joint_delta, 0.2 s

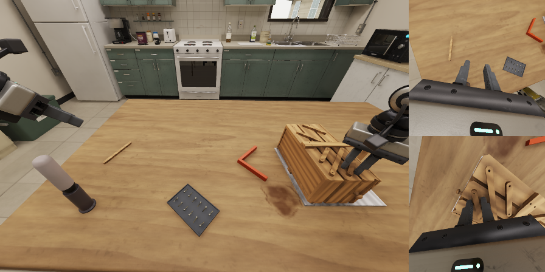R joints 65 76 -58 101 -95 98 -113, 407 -412 154, 0 0 -100, 69 72 0, 19. L joints 80 87 -57 116 -81 75 1, 429 336 290, 50 -29 -82, -50 -86 0, 32. Torso joints 360. Base. Camera 126 2 485, 78 2 -62, 2 -100 0

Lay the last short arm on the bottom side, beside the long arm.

R502500501499502504500506 B500500500
